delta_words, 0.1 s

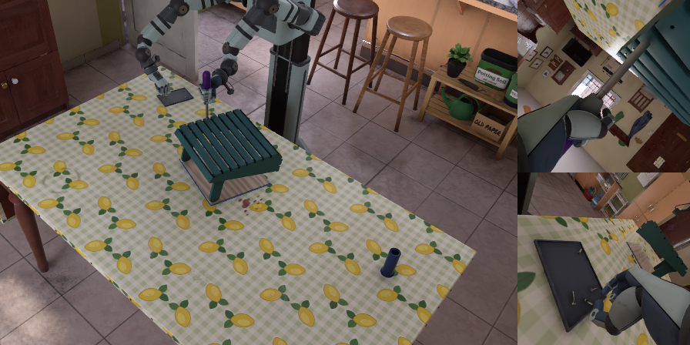R -348 1414 1993, 0 100 0, 80 0 -60, 3, tips 15 28 91, 15 51 92, 5 36 62, -8 34 55. L -109 1149 1592, 15 10 -98, 99 -8 14, 0, tips 29 -52 87, 17 -30 59, 4 -29 58, -8 -26 54. Base. Camera 1449, 5 69 73, 100 -7 0

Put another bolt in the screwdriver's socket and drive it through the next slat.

R left 1 down 10 tipaway 0 open 1t500500500i500500500m500500501r500500499 L down 6 away 1 tipaway 0t499498499i501492489m500491491r499491489 B500500500
